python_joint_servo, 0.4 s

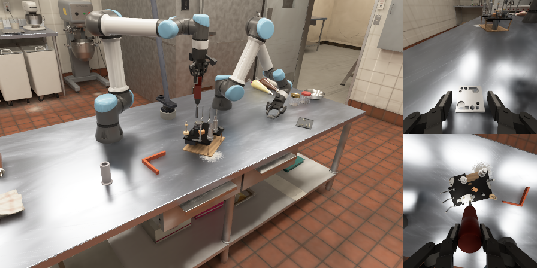R joints 35 -4 92 88 90 20, 361 -42 359, -1 -1 -100, 26 -97 0, 37. L joints -72 22 126 94 58 21, 388 590 24, 29 -82 -50, -94 -34 0, 62. Camera 1461 -911 775, -68 56 -46, 62 79 4
right.servo_j([0.615, -0.064, 1.604, 1.535, 1.566, 0.354])
right.gripper.move(0.037)
left.servo_j([-1.265, 0.389, 2.196, 1.644, 1.016, 0.365])
left.gripper.move(0.062)

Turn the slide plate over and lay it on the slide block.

right.servo_j([0.617, -0.064, 1.588, 1.521, 1.568, 0.356])
right.gripper.move(0.000)
left.servo_j([-1.260, 0.392, 2.204, 1.661, 1.012, 0.369])
